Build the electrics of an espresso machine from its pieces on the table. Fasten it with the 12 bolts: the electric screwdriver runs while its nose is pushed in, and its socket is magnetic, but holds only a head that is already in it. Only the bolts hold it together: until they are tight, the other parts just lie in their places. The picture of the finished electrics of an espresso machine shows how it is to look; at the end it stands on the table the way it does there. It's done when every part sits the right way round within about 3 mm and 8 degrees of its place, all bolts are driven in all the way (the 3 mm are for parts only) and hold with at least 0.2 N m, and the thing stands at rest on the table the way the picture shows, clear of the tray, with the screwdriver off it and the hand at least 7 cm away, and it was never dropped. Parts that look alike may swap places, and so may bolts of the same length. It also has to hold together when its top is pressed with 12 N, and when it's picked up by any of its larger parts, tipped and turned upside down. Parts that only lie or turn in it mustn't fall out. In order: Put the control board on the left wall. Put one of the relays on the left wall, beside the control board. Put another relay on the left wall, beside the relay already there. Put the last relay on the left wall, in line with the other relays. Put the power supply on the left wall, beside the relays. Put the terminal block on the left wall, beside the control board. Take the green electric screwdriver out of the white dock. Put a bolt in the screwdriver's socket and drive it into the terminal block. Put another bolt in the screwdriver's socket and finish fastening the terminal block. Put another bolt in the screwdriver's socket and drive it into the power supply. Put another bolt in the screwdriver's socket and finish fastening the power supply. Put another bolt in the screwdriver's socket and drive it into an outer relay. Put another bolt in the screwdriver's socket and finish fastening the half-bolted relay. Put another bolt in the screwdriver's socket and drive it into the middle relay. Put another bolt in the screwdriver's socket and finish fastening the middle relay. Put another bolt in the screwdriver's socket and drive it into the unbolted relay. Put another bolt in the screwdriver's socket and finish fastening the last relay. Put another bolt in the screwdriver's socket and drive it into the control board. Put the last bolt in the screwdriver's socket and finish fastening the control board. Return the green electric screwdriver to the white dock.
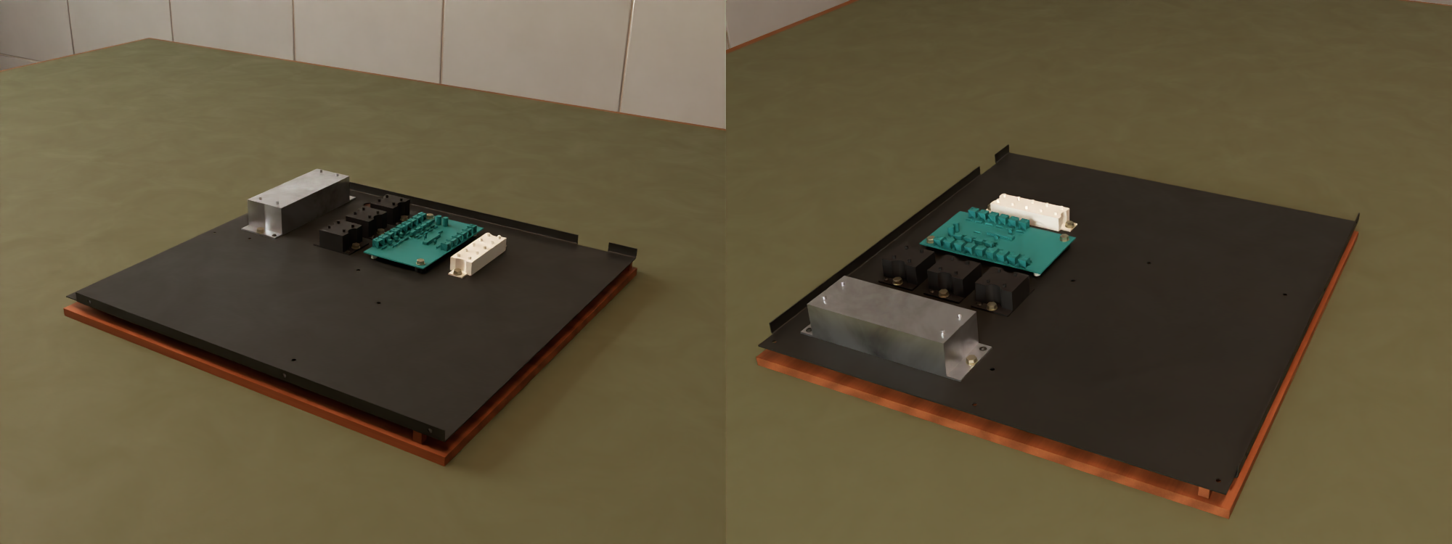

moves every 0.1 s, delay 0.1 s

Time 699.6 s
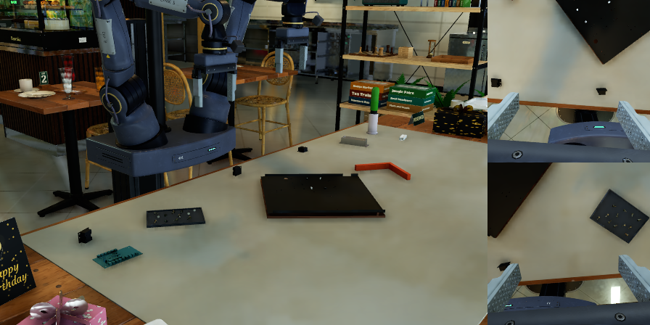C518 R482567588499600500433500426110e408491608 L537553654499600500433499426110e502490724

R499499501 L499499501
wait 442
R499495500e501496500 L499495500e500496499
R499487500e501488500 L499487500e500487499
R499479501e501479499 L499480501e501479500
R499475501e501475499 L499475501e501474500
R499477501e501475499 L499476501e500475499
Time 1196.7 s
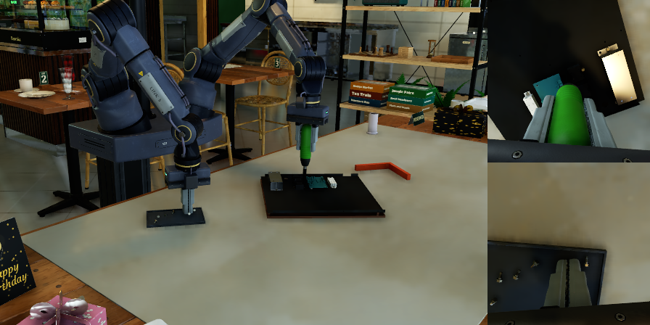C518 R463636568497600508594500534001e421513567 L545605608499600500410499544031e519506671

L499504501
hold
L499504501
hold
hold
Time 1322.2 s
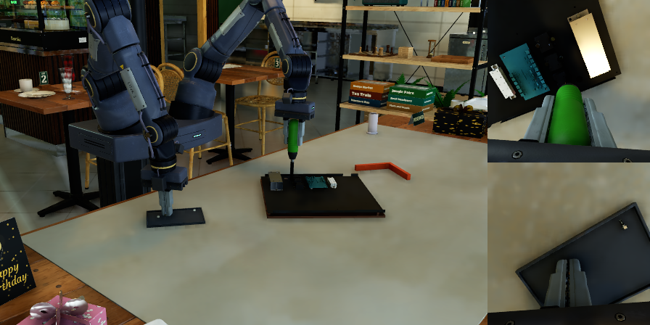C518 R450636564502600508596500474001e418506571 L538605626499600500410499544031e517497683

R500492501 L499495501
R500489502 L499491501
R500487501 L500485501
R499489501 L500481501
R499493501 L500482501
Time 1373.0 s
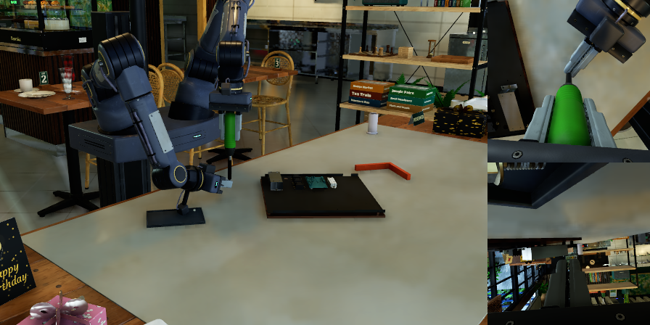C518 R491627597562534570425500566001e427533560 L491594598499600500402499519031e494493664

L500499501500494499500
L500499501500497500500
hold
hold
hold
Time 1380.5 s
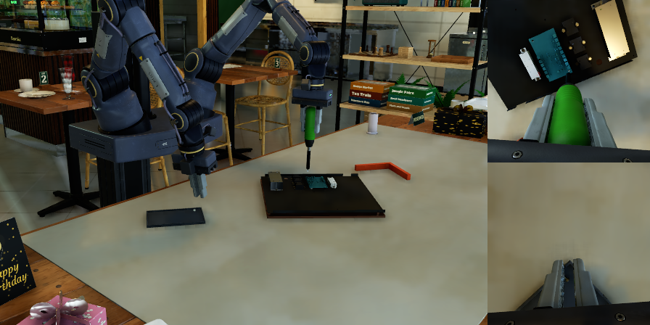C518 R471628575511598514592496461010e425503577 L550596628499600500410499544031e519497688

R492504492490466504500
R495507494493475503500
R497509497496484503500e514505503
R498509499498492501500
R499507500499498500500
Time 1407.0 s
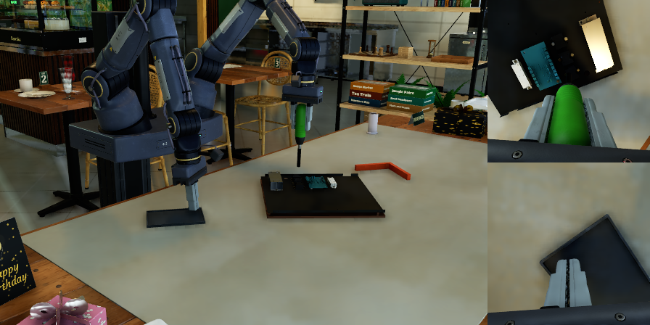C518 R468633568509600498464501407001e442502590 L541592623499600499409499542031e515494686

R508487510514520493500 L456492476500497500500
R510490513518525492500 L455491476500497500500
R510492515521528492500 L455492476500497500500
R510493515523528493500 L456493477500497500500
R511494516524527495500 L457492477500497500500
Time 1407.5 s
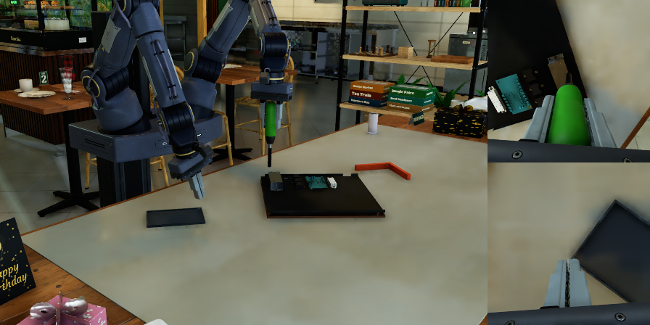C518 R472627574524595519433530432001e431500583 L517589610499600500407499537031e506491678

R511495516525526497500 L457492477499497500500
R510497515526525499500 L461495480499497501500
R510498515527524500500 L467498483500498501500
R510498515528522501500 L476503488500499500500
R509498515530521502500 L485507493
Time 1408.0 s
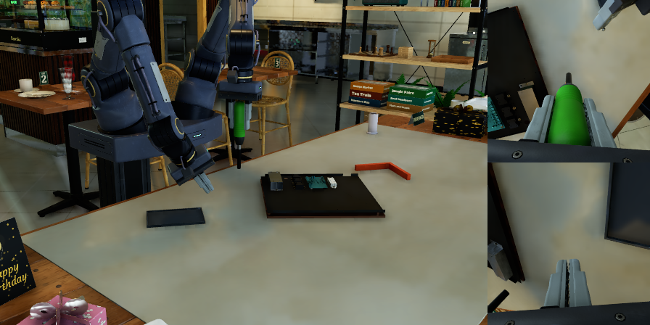C518 R478625581543578545415552492001e425507573 L496586598499600500405499532031e497491668

R510499515531519504500 L494508499
R510501515531517505500 L498506501
R509502515532516507500
R509503515532514508500
R510503515529511507500
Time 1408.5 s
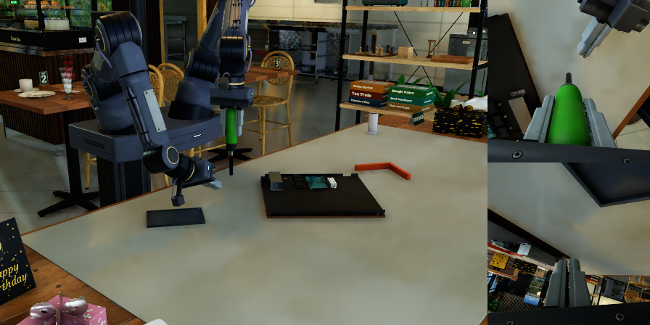C518 R484625589557550565418531548001e426522564 L492590596499600500405499532031e495493665

R510503515524509506500
R510502514517506504500
R510500513510503502500
R508498510504501501500
R505498507
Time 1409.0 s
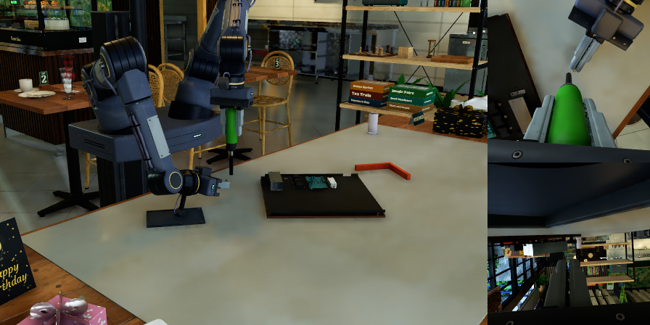C518 R489627596563529572425501566001e428535560 L492590596499600500405499532031e495492665

R502499504500500500500
hold
R500499501
hold
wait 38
L499500502
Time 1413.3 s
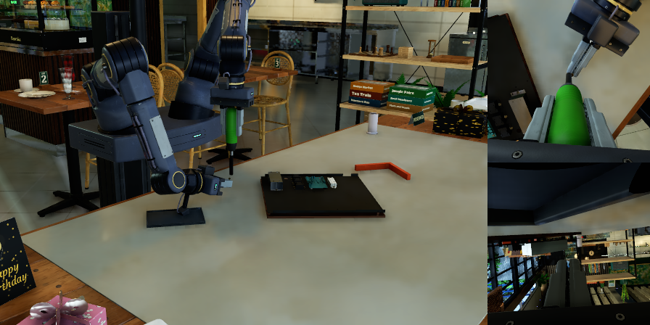C518 R491626597563528572425500566001e429535560 L492590596499600500405499532031e495492665

L498501503
L497502504
L497502504
L498502504
L499501503
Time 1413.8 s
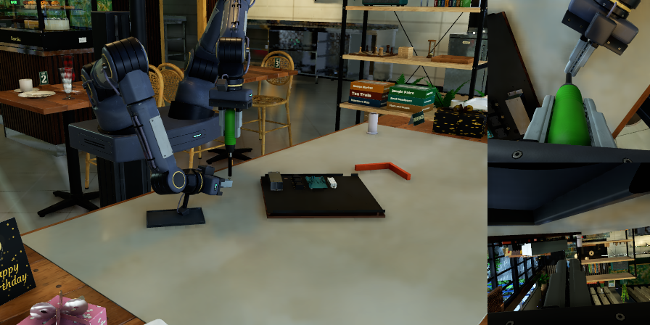C518 R491626597563528572425500566001e429535560 L491592597499600500405499532031e495492665

L499501502
L500501501500499500500
L500501501
L500500501
L500500502500498500500
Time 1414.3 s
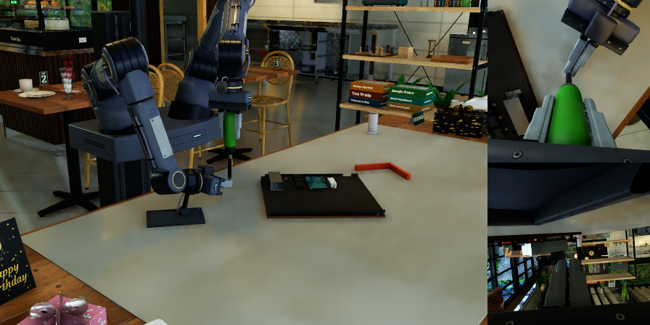C518 R491626597563528572425500566001e429535560 L490593597499600500405499531031e495493665

L500500502500495500500
L500500501500493500500
L499500501500492500500
L499499501500492499500
L499499502500492499500
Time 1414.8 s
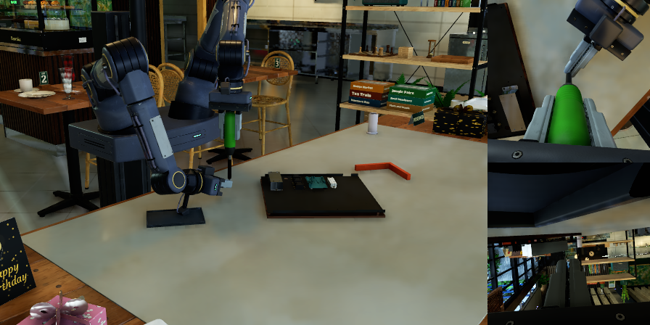C518 R491626597563529572425500566001e429535560 L490593597499600500402499520031e494493664

L500500502500492500500
L500500502500491500500
L500500501500493500500
L500499501
hold
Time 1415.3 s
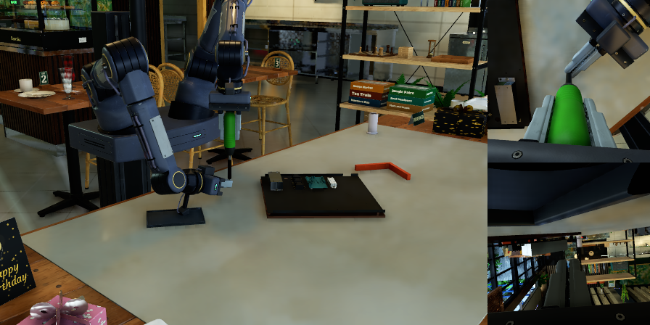C518 R491626597563528572425500566001e429535560 L490593597499600500400499507031e493492664

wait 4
R499499501500500500515
R499499501500500500507
hold
R500499501
hold
hold
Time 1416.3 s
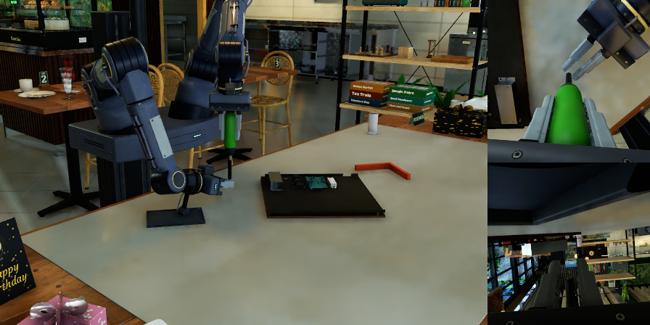C518 R490626597563528572425500566014e429535560 L491594597499600500400499507031e493492664

hold
hold
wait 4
L500496501
L500494501
L499492501
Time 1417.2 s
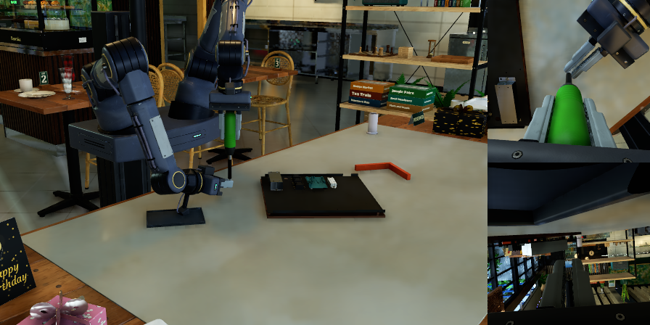C518 R491626597563528572425500566007e429535560 L491593597499600500400499507031e493492664

L499492502
L500492501
L500494501
L500495501
hold
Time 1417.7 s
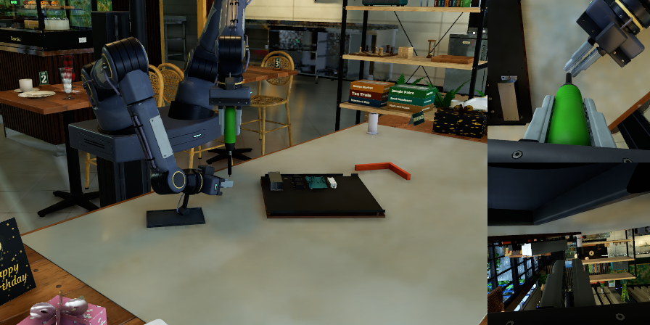C518 R491626597563528572425500566007e429535560 L491590597499600500400499507031e492491665

hold
hold
hold
hold
hold
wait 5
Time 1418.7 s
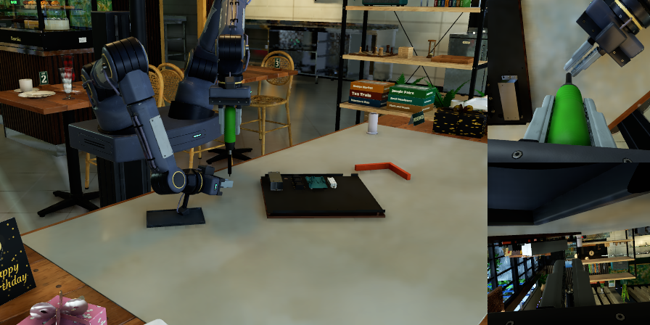C518 R491626597563528572425500566007e429535560 L491590597499600500400499507031e492491665

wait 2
R499499501500500500533
R496498497497500501500 L505499502500501500500
R490496492494499502500 L512499504500502500500
R483494484490498504500 L524499506499503500500
R475491476486498506500 L534499507499505500500
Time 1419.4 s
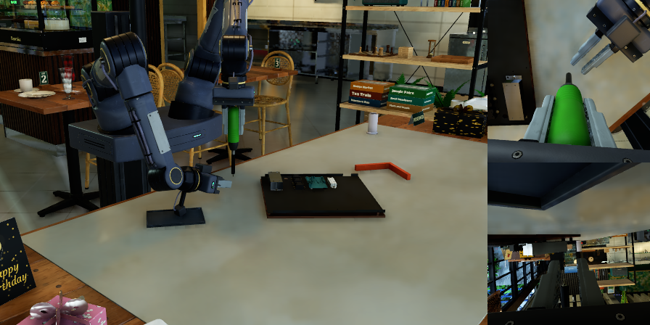C518 R488625594562534571424502565025e428532561 L494590598499600500400499509031e494491666

R469489470483497507500e491461514 L542500507500507500500
R465488466481496508500 L547500508500508500500
R465488464480495508500 L549500508500508500500
R464488464480494509500 L550499509500507499500
R464488465480494509500 L549500509500507499500
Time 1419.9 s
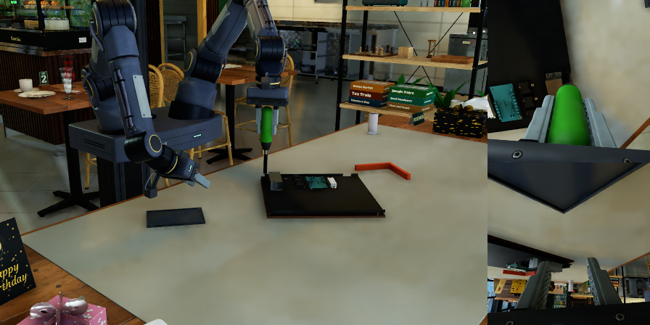C518 R470619576551564558419512558040e422512568 L519590601499600500403499523031e504495670

R463487464480493510500 L550500509499508500500
R464487464481493510500 L549500509499508500500
R463486462481493511500 L549500508500508499500
R462486462482493511500 L546500507500507499500
R463485462482492511500 L544501507500507500500
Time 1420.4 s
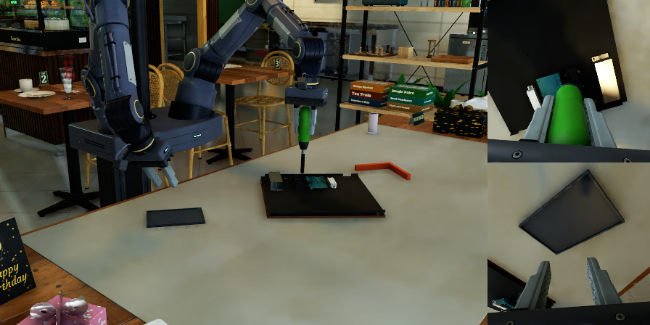C518 R450612556531588535411514542040e417498578 L546591605499600500407499537031e516502672

R462484462482491512500 L537504506500506500500
R463485462483492512500e505492512 L526508505499504500500
R465486464485492512500 L515508503499502499500
R468487469486493511500 L506506502500501499500
R475490477489495509500 L501502501
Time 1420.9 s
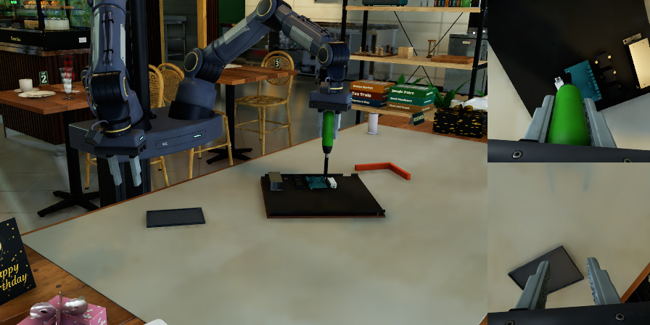C518 R430605536507599509403505525040e417491585 L561595607499600499410500544031e523510672

R484493486493497506500
R493496493
hold
R499500501
hold
hold
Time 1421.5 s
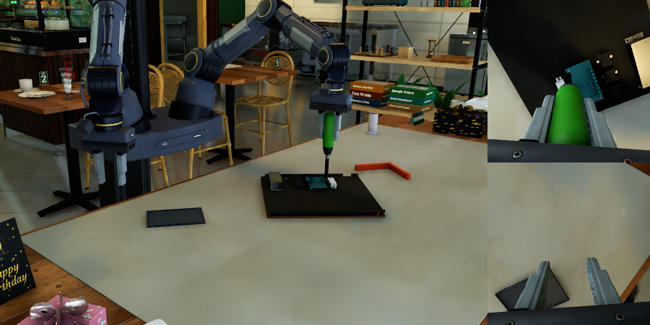C518 R424602530500600500402500521040e417490587 L561596608499600500410500544031e523511672

hold
hold
hold
hold
hold
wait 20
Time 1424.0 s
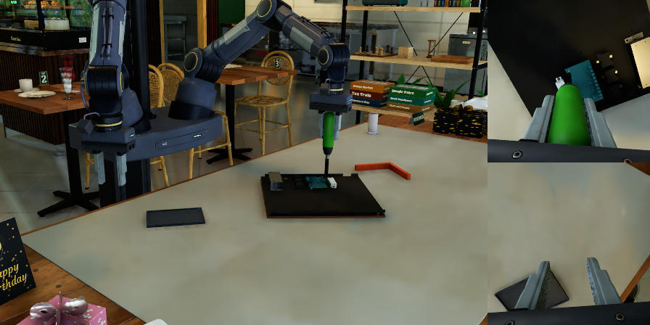C518 R424603530500600500402500521040e417490587 L561596608499600500410500544031e523511672

hold
hold
hold
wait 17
L499499501
L499500501
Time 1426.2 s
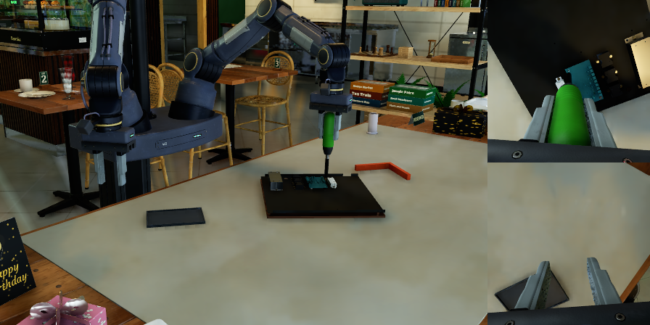C518 R424603530500600500402500521040e417490587 L561596608499600500410500544031e523511672

L499503501
L500506501
L500507501
L500506501
L499504501
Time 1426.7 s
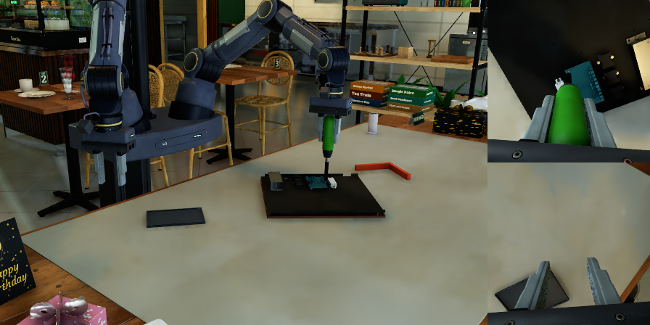C518 R424603530500600500402500521040e417490587 L561598607499600500410500544031e524512671

L499502501
L499502501
L500502501
L500501501
L500500501
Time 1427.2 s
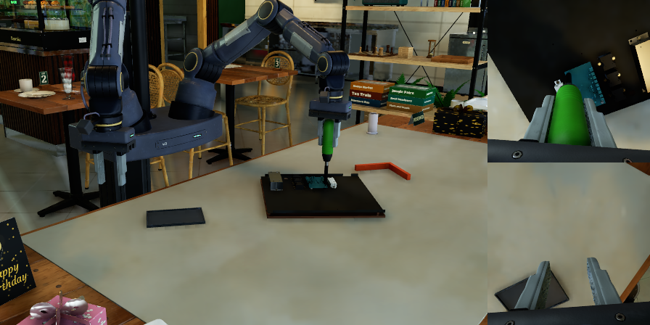C518 R424603530500600500402500521040e417490587 L561601607499600500410500544031e524513671

L499500501
hold
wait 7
L500499501
L500500501
L499502501
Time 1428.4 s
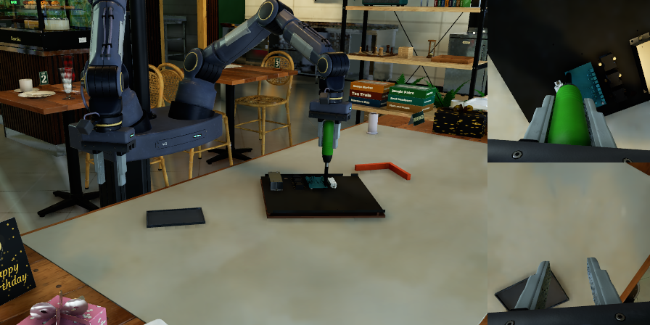C518 R424603530500600500402500521040e417490587 L561602607499600500410500544031e524513670

L499503501
L499504501
L500505501
L500505501
L499505501
